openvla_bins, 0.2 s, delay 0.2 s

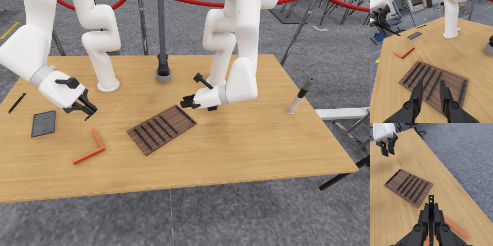R -348 -54 685, 69 59 42, -33 78 -53, 9. L 12 -93 818, -88 12 46, 31 -59 75, 32. Camera 1514, 6 -64 -77

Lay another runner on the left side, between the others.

160 118 131 118 143 112 0 128 131 113 145 109 142 91
